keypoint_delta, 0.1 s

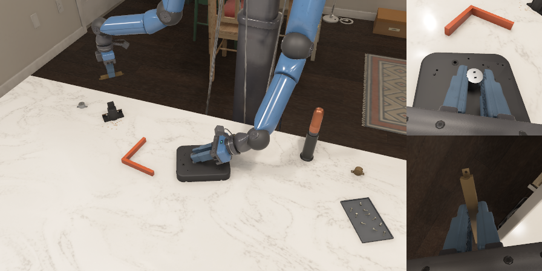R -420 872 1369, 0 100 1, 41 0 -91, 13. L -26 862 843, -88 46 13, 15 0 99, 21. Base. Camera 1674, 0 68 74, 100 0 0

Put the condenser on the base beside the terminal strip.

R500500499505500489494500513 L499502500504502515499502485 B500500500
